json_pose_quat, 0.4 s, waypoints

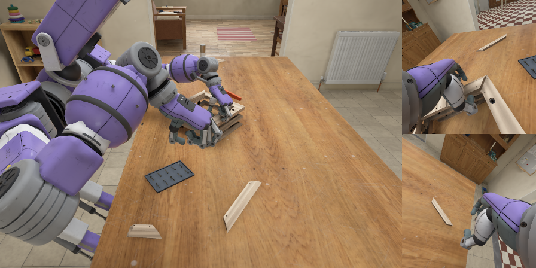R 471 -222 273, 0 0 -100, 99 -17 0, 26, tips 16 18 106, 16 75 107, 6 44 74, -10 40 66. L 560 195 96, -16 -15 -98, -74 67 2, 26, tips 16 -18 107, 17 -75 107, 6 -44 74, -10 -40 65. Base. Camera 476 -713 638, 2 83 -56, 100 -2 1
{"right": {"position": [0.471, -0.222, 0.273], "rotation": [0.001, 0.765, 0.644, 0.001], "gripper": 0.026, "thumb": [0.016, 0.018, 0.106], "index": [0.016, 0.075, 0.107], "middle": [0.006, 0.044, 0.074], "ring": [-0.010, 0.040, 0.066]}, "left": {"position": [0.560, 0.195, 0.096], "rotation": [0.104, 0.406, -0.907, 0.038], "gripper": 0.026, "thumb": [0.016, -0.018, 0.107], "index": [0.017, -0.075, 0.107], "middle": [0.006, -0.044, 0.074], "ring": [-0.010, -0.040, 0.065]}, "base": [0.000, 0.000, 0.000]}

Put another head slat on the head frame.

{"right": {"ring": [-0.010, 0.041, 0.065]}, "left": {"position": [0.596, 0.232, 0.151], "rotation": [-0.001, 0.409, -0.913, -0.004], "middle": [0.006, -0.043, 0.074], "ring": [-0.010, -0.040, 0.066]}}
